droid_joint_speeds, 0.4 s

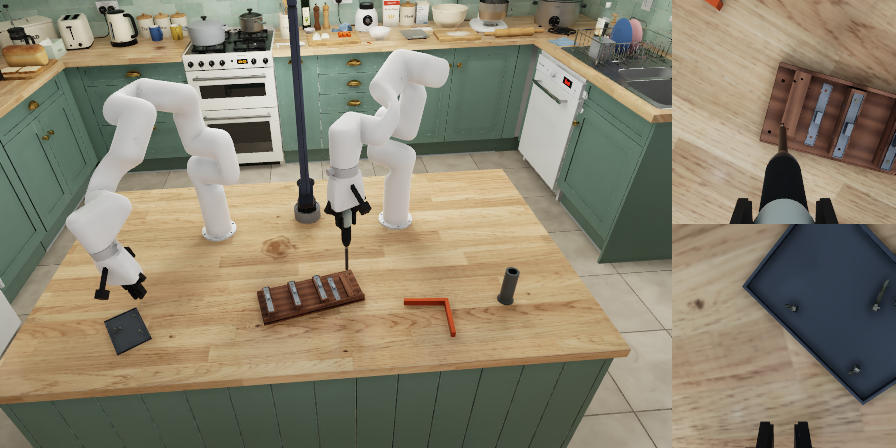R joints -21 8 -7 128 18 52 -24, 463 -493 108, 1 25 -97, -26 -93 -24, 11. L joints 44 -19 -9 131 -5 67 66, 382 120 257, 3 1 -100, 48 -88 1, 34. Camera 1444 44 1028, -80 4 -60, 7 100 -3

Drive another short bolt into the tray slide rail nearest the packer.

[0.14, 0.11, -0.13, 0.04, -0.37, -0.40, 1.24, 0.88, 0.00, 0.01, 0.00, 0.00, 0.00, -0.01, 0.00, 1.00]
